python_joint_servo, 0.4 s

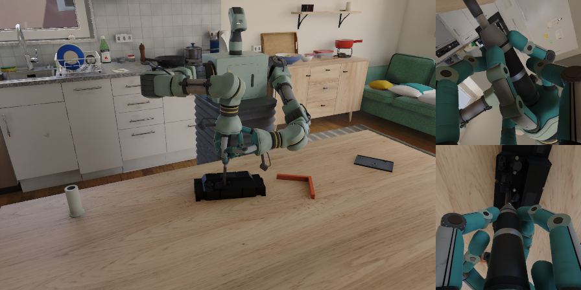R joints 100 47 -95 97 -123 115 50, 515 -286 156, 0 -5 -100, -77 63 -3, 23, tips 0 -22 146, 18 10 145, -15 8 144. L joints 59 -10 -48 53 -83 73 -7, 509 -278 189, -27 -96 -5, 96 -27 1, 54, tips 0 35 147, 30 -17 146, -31 -18 147. Torso joints 271. Base. Camera 1375 -708 625, -83 38 -41, 42 91 -1
right.servo_j([1.752, 0.823, -1.655, 1.687, -2.145, 2.010, 0.880])
right.gripper.move(0.023)
right.move_thumb(0.000, -0.022, 0.146)
right.move_index(0.018, 0.010, 0.145)
right.move_middle(-0.015, 0.008, 0.144)
left.servo_j([1.038, -0.171, -0.842, 0.918, -1.455, 1.281, -0.116])
left.gripper.move(0.054)
left.move_thumb(0.000, 0.035, 0.147)
left.move_index(0.030, -0.017, 0.146)
left.move_middle(-0.031, -0.018, 0.147)
torso.move(0.271)
base.move(0.000, 0.000, 0.000)

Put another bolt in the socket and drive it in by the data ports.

right.servo_j([1.749, 0.821, -1.657, 1.685, -2.147, 2.009, 0.881])
right.gripper.move(0.009)
right.move_thumb(0.000, 0.001, 0.134)
right.move_index(-0.006, -0.009, 0.128)
right.move_middle(0.008, -0.005, 0.129)
left.servo_j([1.034, -0.127, -0.839, 0.956, -1.448, 1.299, -0.110])
left.gripper.move(0.055)
left.move_thumb(0.000, 0.035, 0.146)
left.move_index(0.031, -0.017, 0.146)
